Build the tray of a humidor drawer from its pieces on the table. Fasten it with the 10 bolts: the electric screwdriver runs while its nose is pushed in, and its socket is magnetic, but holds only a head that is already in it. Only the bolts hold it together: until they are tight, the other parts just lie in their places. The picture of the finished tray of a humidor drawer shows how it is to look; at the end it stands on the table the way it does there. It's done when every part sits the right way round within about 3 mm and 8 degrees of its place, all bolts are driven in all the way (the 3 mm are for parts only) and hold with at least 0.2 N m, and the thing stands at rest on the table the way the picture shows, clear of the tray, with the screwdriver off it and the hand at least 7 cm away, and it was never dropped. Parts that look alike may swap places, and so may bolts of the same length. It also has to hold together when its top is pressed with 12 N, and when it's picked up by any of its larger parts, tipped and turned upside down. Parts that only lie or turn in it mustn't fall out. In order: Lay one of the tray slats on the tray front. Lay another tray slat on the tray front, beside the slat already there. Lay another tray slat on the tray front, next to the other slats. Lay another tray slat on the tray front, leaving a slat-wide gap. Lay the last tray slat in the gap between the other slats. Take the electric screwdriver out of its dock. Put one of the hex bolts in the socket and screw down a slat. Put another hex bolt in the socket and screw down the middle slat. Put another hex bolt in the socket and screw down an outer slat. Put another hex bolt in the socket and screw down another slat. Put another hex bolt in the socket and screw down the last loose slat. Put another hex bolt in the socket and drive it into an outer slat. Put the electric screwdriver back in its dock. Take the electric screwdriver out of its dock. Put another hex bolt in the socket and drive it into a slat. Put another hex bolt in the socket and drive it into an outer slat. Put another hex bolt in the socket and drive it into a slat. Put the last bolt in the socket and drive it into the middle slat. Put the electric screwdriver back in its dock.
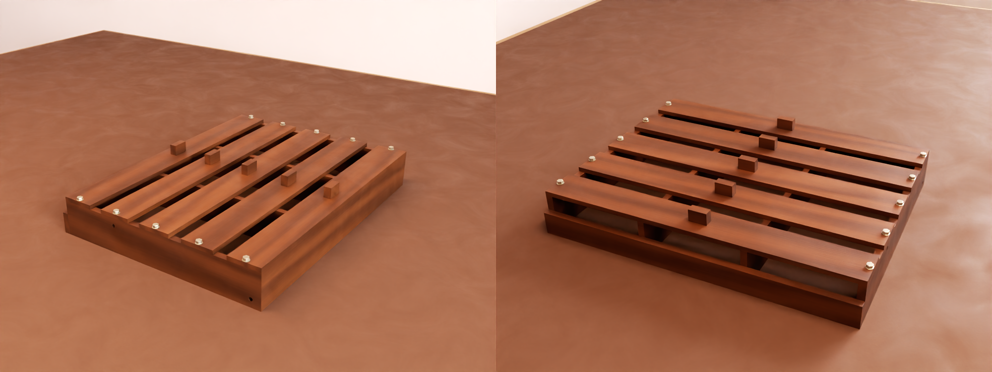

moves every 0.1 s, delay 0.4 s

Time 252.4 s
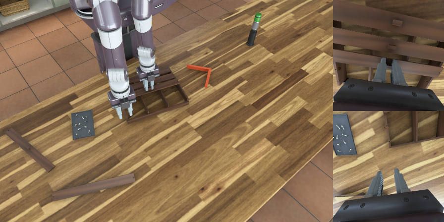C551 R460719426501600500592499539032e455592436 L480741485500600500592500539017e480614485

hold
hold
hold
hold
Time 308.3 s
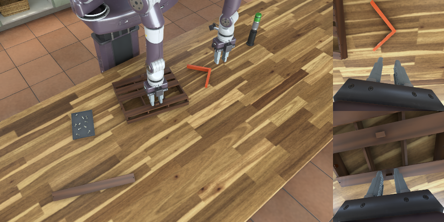C551 R490740462500600500592500539031e482614467 L566719509500600500592500539032e560592513

R478499464496482499500
R476501461494481500500
R475501461494481501504
R475501459494480501497
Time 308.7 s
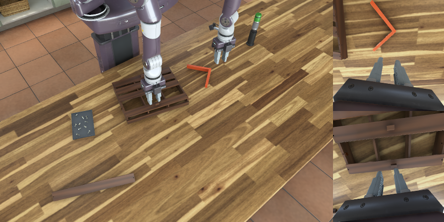C551 R487732455501600498588500548031e480606463 L567719509500600500592500539032e560592513

R475500458494480501500
R475498460494481501500
R475496461493481502500
R476497461493480502500
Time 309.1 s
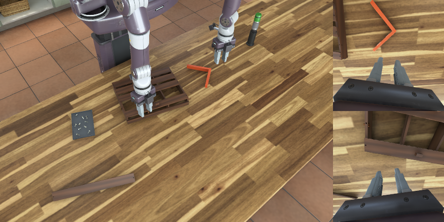C551 R478733438503600492571504571034e473606449 L566719509500600500592500539032e560592513

R477499460494481503500
R477500459494481503500
R476499459493481503500
R475499459493481504500
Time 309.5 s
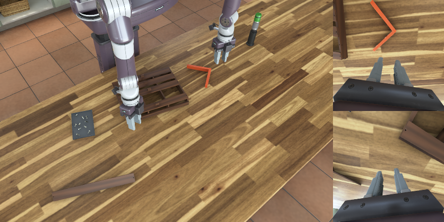C551 R468732420505599485547511588032e462606438 L566719509500600500592500539032e560592513

R475498459493481504500
R475498458493481504500
R476498459493482504500
R477498460494482504500
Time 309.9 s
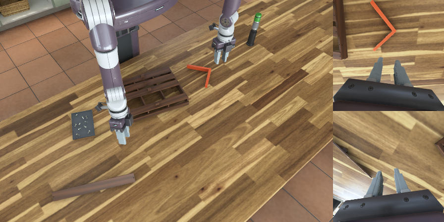C551 R458732403506597478520521596032e451608431 L566719509500600500592500539032e560592513

R480497464494484504500
R485497475496489503500
R490497485497493502500
hold
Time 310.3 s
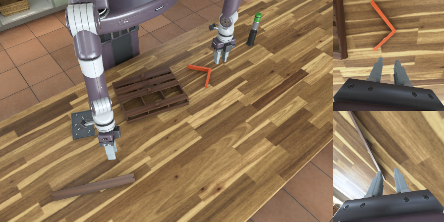C551 R449731385508595471491530595032e441611426 L566719509500600500592500539032e560592513

hold
hold
hold
hold
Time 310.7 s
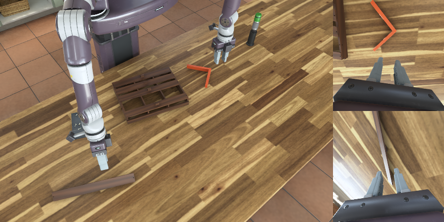C551 R443731375509594467476534591032e436612421 L566719509500600500592500539032e560592513

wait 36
R500499501500500500492
R501502500
R501507499
R502515496
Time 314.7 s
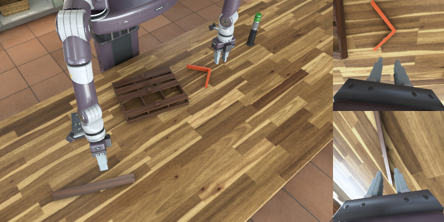C551 R443731375509594467476534591032e435612421 L566719509500600500592500539032e560592513

R504520492
R505523491
R504523491
R503520493
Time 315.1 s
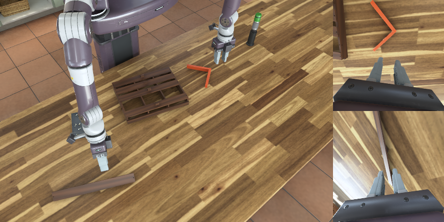C551 R444733374509594467476534591024e436614421 L566719509500600500592500539032e560592513

R503516493
R502513494
R501511495
R500508496
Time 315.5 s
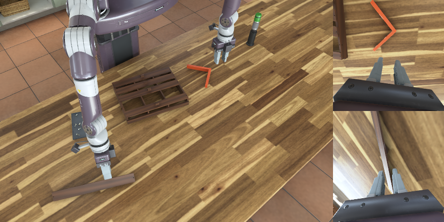C551 R446744371509594467476534591024e437625420 L566719509500600500592500539032e560592513

R500506497
hold
R500500500
hold
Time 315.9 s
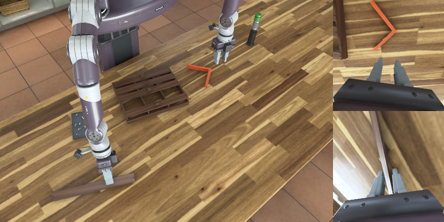C551 R447749369509594466476535590024e437633421 L566719509500600500592500539032e560592513

R500499501501500501476
hold
hold
hold
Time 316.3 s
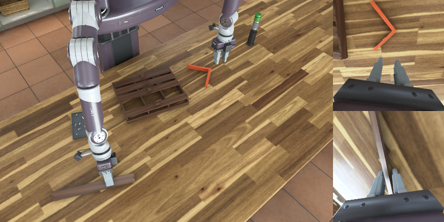C551 R447751368509594466476535591024e437636421 L566719509500600500592500539032e560592513

hold
hold
hold
hold
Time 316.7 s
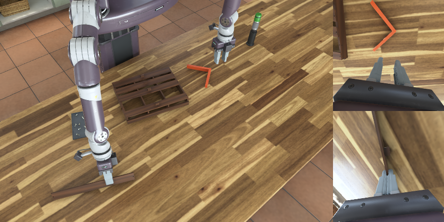C551 R447750368509594466475535590004e437635421 L566719509500600500592500539032e560592513

hold
hold
hold
hold
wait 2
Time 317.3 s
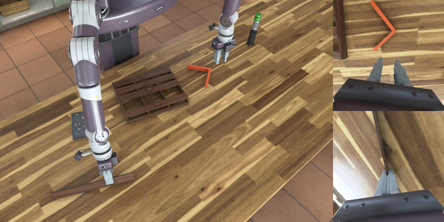C551 R447750368508594466475535590004e438635421 L566719509500600500592500539032e560592513

hold
hold
hold
hold
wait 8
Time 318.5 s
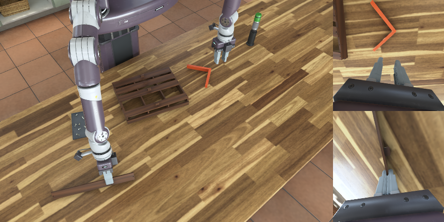C551 R447750368508594466475535590004e438635421 L566719509500600500592500539032e560592513

hold
hold
hold
hold
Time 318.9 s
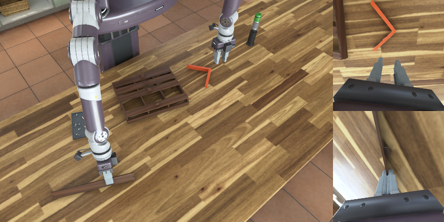C551 R447750368508594466476535590004e437635421 L566719509500600500592500539032e560592513

hold
hold
hold
hold
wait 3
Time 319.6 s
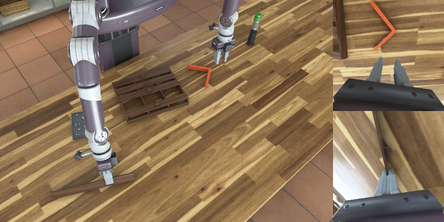C551 R447750368509594466476535591004e437636421 L566719509500600500592500539032e560592513

hold
R499501502 L497499499501497501500
R499499502 L493498498502493503500e494500498
R499495502 L487497495505487505500
R499489502 L481495492507481506500
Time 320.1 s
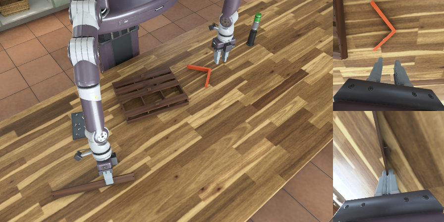C551 R447750368509594466476535591004e437636421 L566719509500600500592500539032e560592513

R499478502 L478493489506477507500
R498470504 L477493487502475508506
R498464506 L476493486498474508500
R499463508 L476494486496474508500
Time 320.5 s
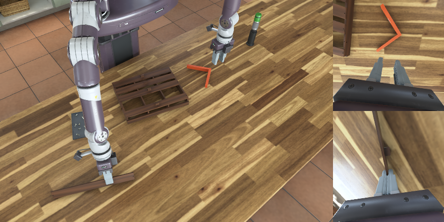C551 R447749367509594467476534591004e437635421 L562718507495600505585502552032e558592512

R502471510 L481495489496479507500
R504483513 L487496491497485506500
R505491514e504487501 L490497494497489505500
R506492513e505488500 L491497494498489505500
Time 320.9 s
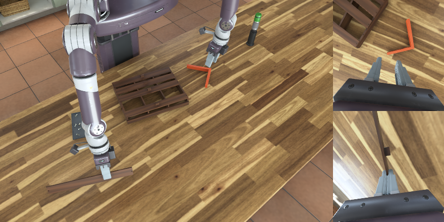C551 R446736368508594467476534591004e437623420 L552715501482598503560509580038e554590508

R507492516e506487500 L490496495498489505500
R511493521e510486500 L488495493498487506500
R515497527e514488501 L486497492499485507500
R519498531 L485496490499483508500
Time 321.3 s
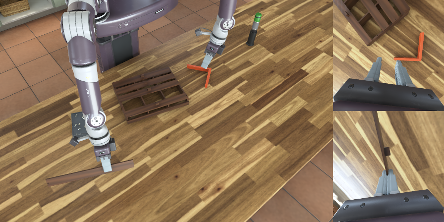C551 R448729371508594468476533591004e439613421 L546714497475597494539516591038e552590509

R523502539 L482495488499480510500
R526499543 L478493487499477513500e495503503
R527496542 L476491487500477514500
R526497542 L475492486501477515500
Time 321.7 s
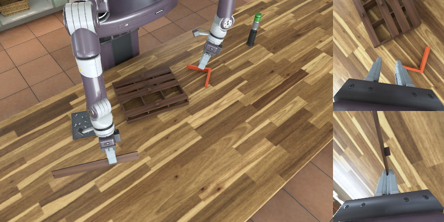C551 R453725378510594468476534591004e441608423 L541712493468594486518520596038e551590510

R527497541 L475492484501477516500
R528499542 L476493484502478517500
R527498541 L477493486502479518500
R525497540 L479493488502481517500
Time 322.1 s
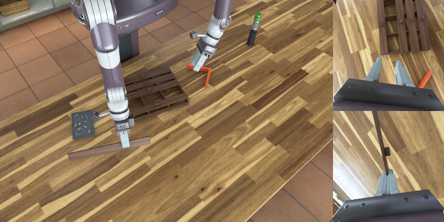C551 R464726396508594466476535591004e453604427 L532709487458587474481520596038e549590510

R525497541 L484495492502486513500
R526497541 L489497495502491509500
R524497538502500499500 L494498498
R521497534504500500500
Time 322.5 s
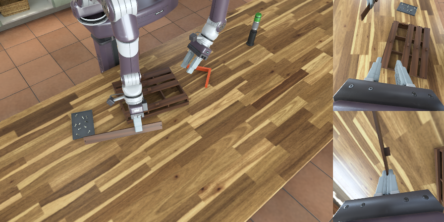C551 R475725414508594466476534591004e467602435 L522706480448576461448508585038e548593507

R515497525509500502500
R509498517514500503500e504492500
R504499510517500503500
R501500505518502503500
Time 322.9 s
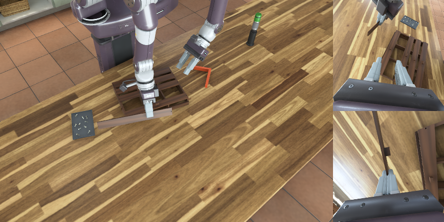C551 R485724431508594468476533591004e481601447 L518705477445572457438500579038e548595506

R499500502515509502500
R499499501510517501500
R499499501505524501500
R499500501502529500500 L499499501
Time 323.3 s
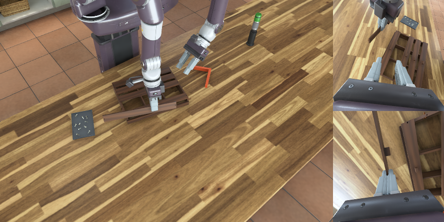C551 R489724438503599487475513596004e484597449 L518705477445571457439500579038e548595505

R500500501500532500500
R500499501500532500500
R499499501500532500500
R499499501500532500500
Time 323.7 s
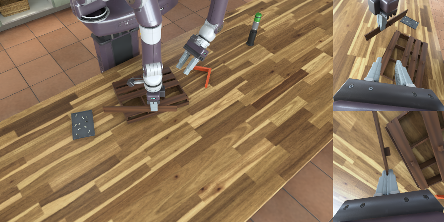C551 R489724438500600500504500600004e481597446 L518705477445572457439500579038e548595505

R501499502501530500500
R503498504503526498500
R508497509506519494500
R515496513508512490500
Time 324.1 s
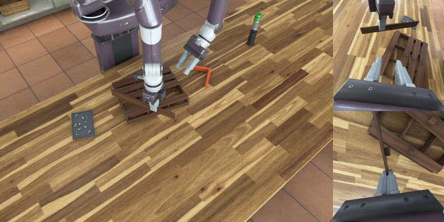C551 R489724438500600500551500586004e482597445 L518705477445572457439500579038e548595505

R521495517511505486500
R526494519512501484500e488506503
R528493519513500483500
R527492520513499483500
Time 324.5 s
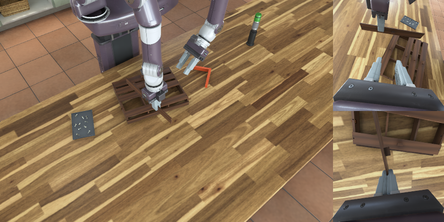C551 R492723441506600505577492564004e481597446 L518705477445572457439500579038e548595505

R527490518513499482500
R527492519513499483500
R526491520512499483500
R523491519511499484500
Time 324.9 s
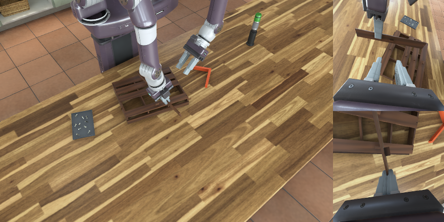C551 R503721448528593522574464557004e476599447 L518705477445572457439500579038e548595506

R517492515509500488500
R511494509506500492500
R504497505
R500499502501499498500
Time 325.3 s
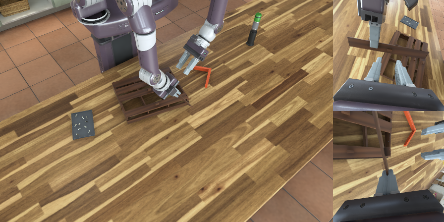C551 R515718456548579538562439549004e476604446 L518705477445572457439500579038e548595506

hold
R500499501500500500500
hold
R499499501
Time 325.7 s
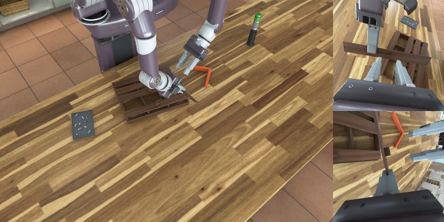C551 R519716459555571543556430544004e476607445 L518705477445572457439500579038e548595506

hold
hold
hold
hold
hold
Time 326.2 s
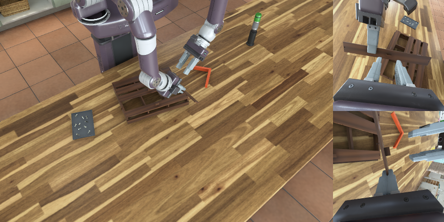C551 R519716460555571544556429544004e476608445 L518705477445572457439500579038e548595505

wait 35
L499500500500500501492
L498501499
L495503497
L489507494499500500500
L485510490
L485510490
L487509492500499500500
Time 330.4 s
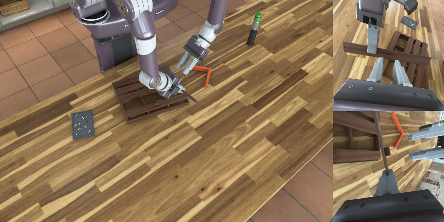C551 R519716460555571544556429544004e476608445 L518706477444571457439499579030e548596505

L490508495
L494506497
L496504499
L497503499
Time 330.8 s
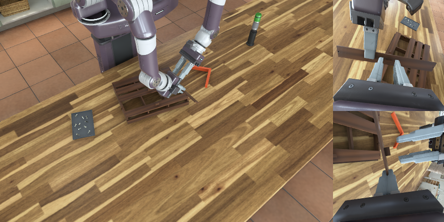C551 R519716459555571544556429544004e476608445 L513710473444571457439500579030e544600501

hold
hold
L500499501500500500470
hold
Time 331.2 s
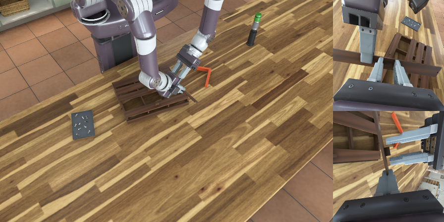C551 R519716459555571544556429544004e476608445 L510713471444571456438499579030e541603498

hold
hold
hold
hold
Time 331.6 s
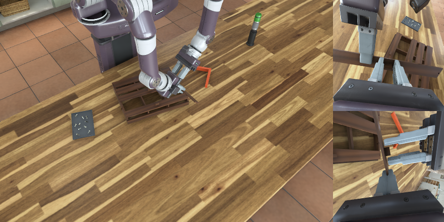C551 R519716459556571543556429544004e476608445 L509713471444571457438499579017e541603498

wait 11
R499499501500500500518
L500499501499500500500
hold
L499499501
hold
R497496498
R493491495
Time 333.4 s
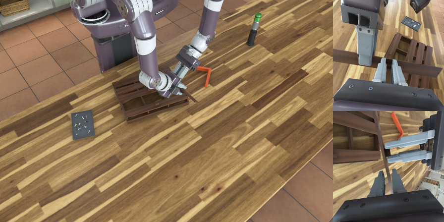C551 R519716459556571544556429543022e476608445 L510713471444570456438500579017e541604498

R487484491 L500499501
R481478488 L501498502
R477478485499500502500 L501496504500501498500
R473483484497500504500 L501495506499504496500
R468494484494500508500 L497499507501511494500
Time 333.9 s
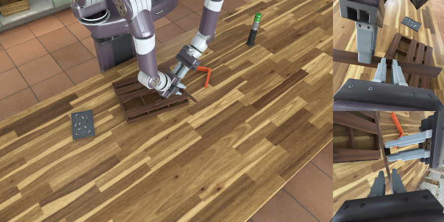C551 R518714458556571543556429544022e475606445 L509713471444570456438500579017e541604498

R463503483492499512500 L492504507503517491500
R460510480490499514500 L489507506505522488500
R458514478488500516500 L488509504506525486500
R456515478488500517500 L488511504505526484500
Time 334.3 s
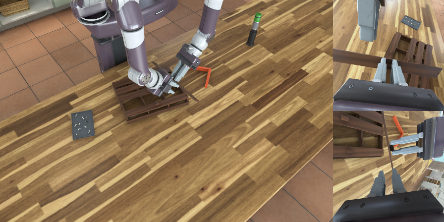C551 R508706452554573542558432545022e467597442 L510712472445572457440502580017e541602499

R455514479488500517500 L488511505503526483500
R455512479487500516500 L488510504501526483500
R456511479487500516500 L489509503500526483500
R458511479488500517500 L490510501498526484500
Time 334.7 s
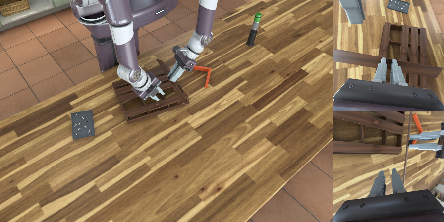C551 R492710443539587530569451553022e460592441 L506715474448583479468504595017e533599494

R462512482489500516500 L490510500496525485500
R472509488491500512500 L490509499495525487500
R482505494494500508500 L489509499495526488500
R491502498 L489508499494526490500
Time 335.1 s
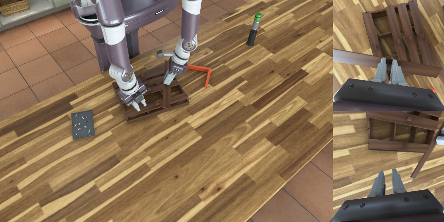C551 R473715433518597514577477560022e456591439 L501720475466594500508503600017e518598488

R497501501498499502500 L488507500494526492500
L487508500495526494500
R500499502 L486509500496526496500
L486508501498525498500
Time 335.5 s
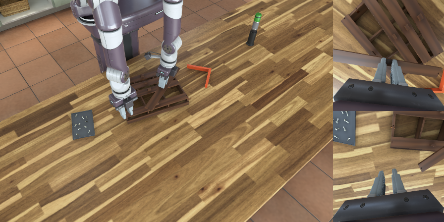C551 R461719426502600502579498561022e456592435 L496725474487599503547504588017e504599485

L487506500499523499500
L491504500500517499500
L494502501501511498500
L497501502501505499500
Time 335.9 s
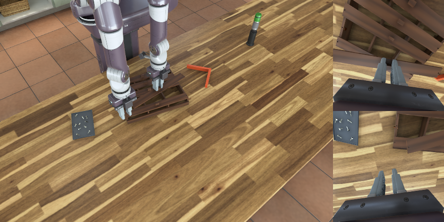C551 R460719426500600500579500562022e456593435 L491729473497600499577503563017e494603486

hold
L500499502500500500500
R500499502 L500499502
hold
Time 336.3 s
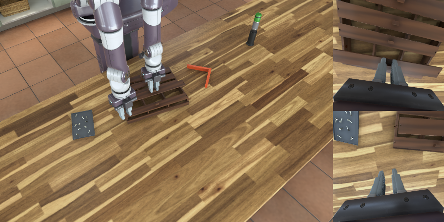C551 R460719426500600500579500562022e456593435 L487731473499600499591502542017e489605483

hold
hold
hold
hold
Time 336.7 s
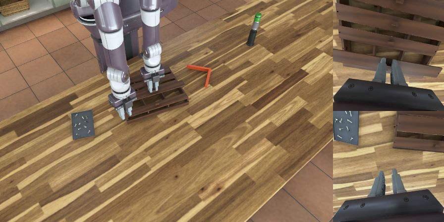C551 R460719426500600500579500562022e456593435 L486731473499600500592501539017e488605483

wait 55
L500501502
L500504502
L500509502
L500514502
L499516503500500500500
L499515503
